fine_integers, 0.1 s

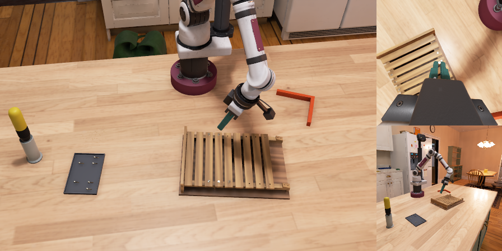R 328 41 103, -23 -30 -93, -77 64 -1, 6. Camera 1131 -171 995, -67 9 -74, 13 99 0
32779,4063,10259,11720,-25261,2490,618

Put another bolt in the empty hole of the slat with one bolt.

32519,6447,8742,11587,-24915,2576,510
